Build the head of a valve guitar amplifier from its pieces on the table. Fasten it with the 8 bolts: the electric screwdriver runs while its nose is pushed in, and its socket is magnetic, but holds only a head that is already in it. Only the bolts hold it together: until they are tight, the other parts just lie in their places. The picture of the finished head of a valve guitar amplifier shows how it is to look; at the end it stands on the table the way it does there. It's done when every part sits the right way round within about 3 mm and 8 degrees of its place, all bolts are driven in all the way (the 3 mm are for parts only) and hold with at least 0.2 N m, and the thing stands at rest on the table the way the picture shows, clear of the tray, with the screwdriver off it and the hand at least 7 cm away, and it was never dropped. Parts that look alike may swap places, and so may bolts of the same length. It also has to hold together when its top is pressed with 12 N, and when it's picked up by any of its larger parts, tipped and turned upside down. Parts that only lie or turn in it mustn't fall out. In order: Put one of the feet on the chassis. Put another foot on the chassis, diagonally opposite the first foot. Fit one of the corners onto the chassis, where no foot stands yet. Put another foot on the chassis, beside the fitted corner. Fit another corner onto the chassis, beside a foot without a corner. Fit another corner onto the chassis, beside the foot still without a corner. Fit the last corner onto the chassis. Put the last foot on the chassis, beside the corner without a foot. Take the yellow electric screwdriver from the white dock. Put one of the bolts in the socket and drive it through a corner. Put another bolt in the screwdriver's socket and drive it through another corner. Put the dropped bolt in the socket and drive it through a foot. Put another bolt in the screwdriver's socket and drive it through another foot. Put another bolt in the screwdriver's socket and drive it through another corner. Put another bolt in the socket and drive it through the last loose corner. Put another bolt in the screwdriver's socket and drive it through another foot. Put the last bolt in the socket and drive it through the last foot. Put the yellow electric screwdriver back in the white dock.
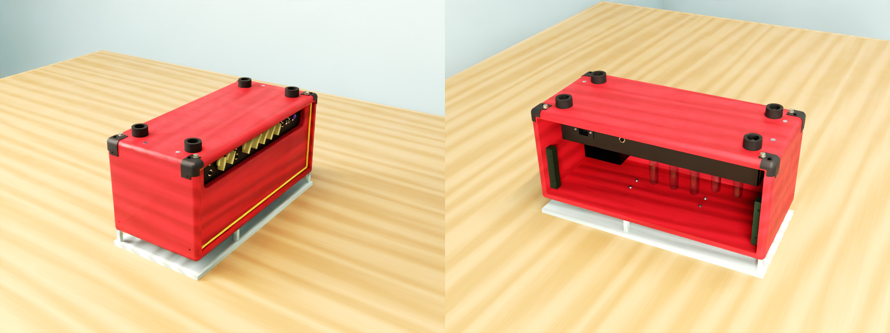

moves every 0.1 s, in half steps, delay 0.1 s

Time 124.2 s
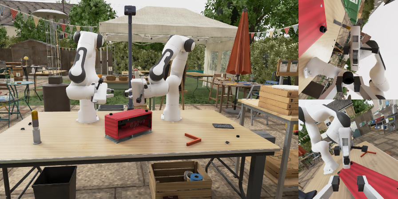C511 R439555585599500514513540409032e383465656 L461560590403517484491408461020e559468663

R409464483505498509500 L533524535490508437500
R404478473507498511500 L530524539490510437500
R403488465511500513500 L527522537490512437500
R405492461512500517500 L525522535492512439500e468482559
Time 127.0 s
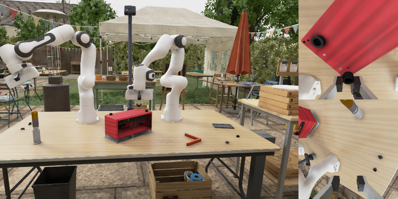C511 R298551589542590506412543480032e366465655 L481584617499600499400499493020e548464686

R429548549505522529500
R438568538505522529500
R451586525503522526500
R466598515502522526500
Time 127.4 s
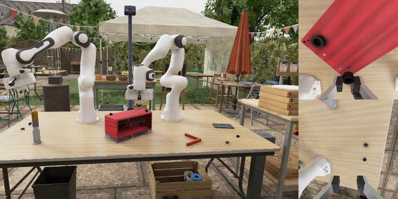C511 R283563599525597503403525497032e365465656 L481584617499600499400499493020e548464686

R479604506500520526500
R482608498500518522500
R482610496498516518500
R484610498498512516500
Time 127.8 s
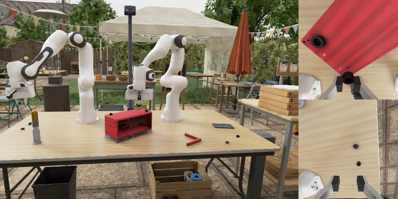C511 R278585600510600502401509512032e357466652 L481584617499600499400499493020e548464686

R486606503499510514500
R488600503497508510500
R490586503497504506500e430534477
R492568501
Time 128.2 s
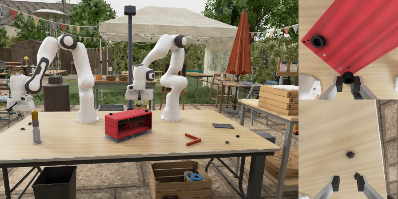C511 R274607601502600501402502519032e342472646 L481584617499600499400499493020e548464686

R492548499
R496532500500500502500
R498518500
R500510500
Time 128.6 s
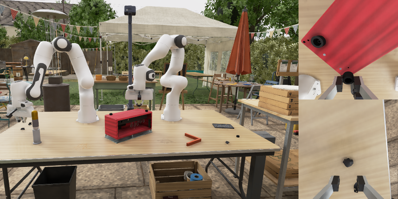C511 R273616601501600501402501519032e333477643 L481584617499600499400499493020e548464686

hold
hold
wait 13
L500502500
L500508500
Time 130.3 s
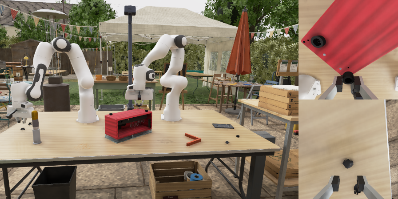C511 R273617601501600500402500519032e332478642 L481584617499600499400499493020e548464686

L502516498
L500520498
L498518498
L498514500
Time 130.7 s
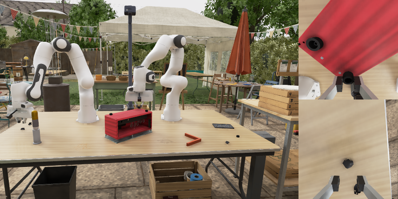C511 R273617601501600500402500519032e332478642 L481587616499600499400499493020e546464684

L500508500
L502506500
L502506500
hold
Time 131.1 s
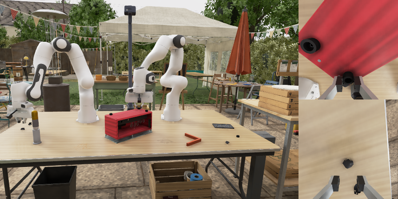C511 R273617601501600500402500519032e332478642 L481589616499600499400499493020e545465683

hold
R500502500
hold
hold
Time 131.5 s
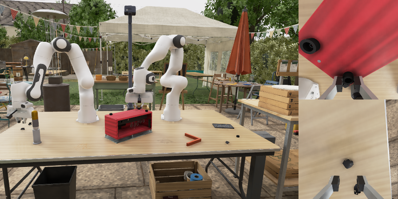C511 R273617601501600500402500519032e332478642 L481589616499600498400499493020e544465683

hold
hold
L500502500500500500508
hold
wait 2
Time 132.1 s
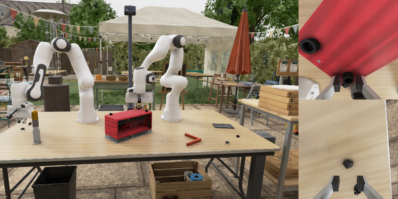C511 R273617601501600500402500519032e332478642 L481589616499600499400498493028e544465683

hold
L500498500
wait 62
R500500500500500500503
R500500500500496500500
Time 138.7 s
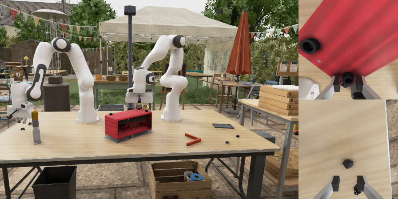C511 R273617601501600500402500519032e332478642 L481589616499600498400498493028e544465683

R498502502500490500500
R498504502502480498497
R498506502502470496500
R498506502504460496500
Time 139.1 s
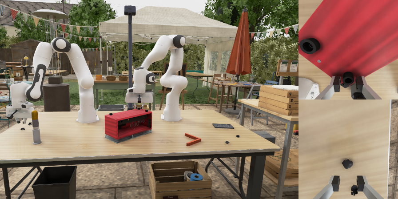C511 R272618601501600501400501508032e331478642 L481589616499600498400498493028e544465683

R496506504504452496500
R494504501505444494500
R494504503505444492500
R496504502505444492500
